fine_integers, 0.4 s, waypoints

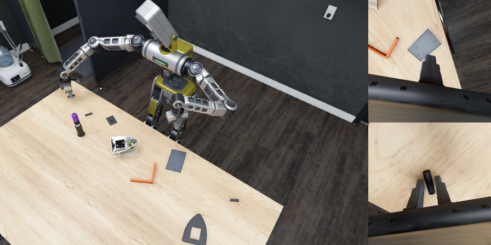R 416 -580 775, 0 0 -100, 54 84 1, 23. L 349 300 1012, 0 -1 -100, -82 58 0, 0. Base. Camera 1165 852 2222, -55 -34 -76, -58 82 5
41602,-57975,77520,8782,30129,75,2277,34893,29971,101179,14446,-27881,91,0,0,0,0

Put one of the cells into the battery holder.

41671,-58049,77511,8779,30120,74,2038,34916,29984,101186,14447,-27880,91,0,2,7,3
